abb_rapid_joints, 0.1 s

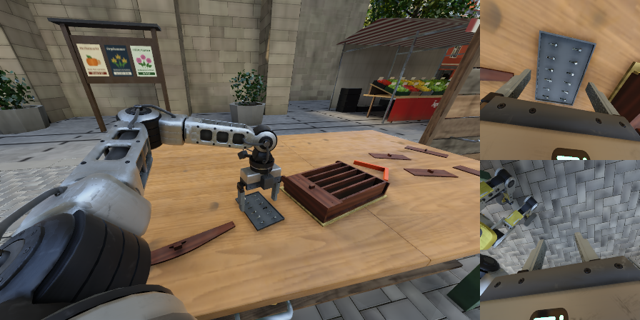R joints 150 61 -112 105 -54 113 -15, 331 -298 1032, 0 0 -100, 87 -50 0, 56. L joints 117 65 -120 107 -81 82 111, 416 322 792, -1 0 -100, 95 -31 -1, 108. Torso joints 229. Base. Head 48 26. Camera 102 68 1134, 61 66 -44, 74 -68 0
T_ROB_R: MoveAbsJ [150.3,60.9,-112.4,104.9,-54.3,112.6,-14.6], vmax, fine, tool0;
T_ROB_R: g_MoveTo 56.1;
T_ROB_L: MoveAbsJ [116.8,64.9,-119.6,107.1,-80.9,82.2,110.7], vmax, fine, tool0;
T_ROB_L: g_MoveTo 107.8;
Set_torso [229.0];
Set_base [0.0,0.0,0.0];
Set_head [47.5,26.0];

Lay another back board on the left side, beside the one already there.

T_ROB_L: MoveAbsJ [117.9,64.0,-117.8,106.2,-79.3,84.6,103.0], vmax, fine, tool0;
Set_base [-0.1,0.0,0.0];
